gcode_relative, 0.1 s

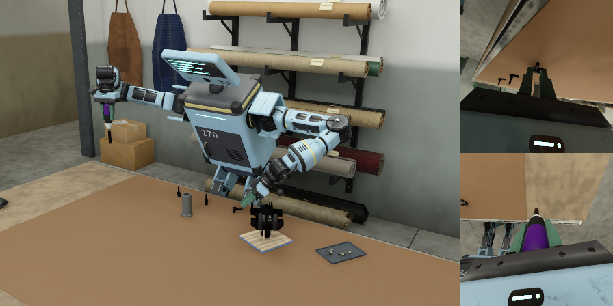R 442 -399 311, 2 1 -100, 26 -97 0, 34. L 377 313 34, 36 -57 -74, 84 54 0, 15. Base. Camera 1860 1189 822, -80 -51 -31, -54 84 2

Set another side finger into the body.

T1 G91 G1 X0.0 Y0.0 Z0.0 A0.0 B0.0 C0.0 S0.2
T2 G91 G1 X2.7 Y-2.5 Z-3.5
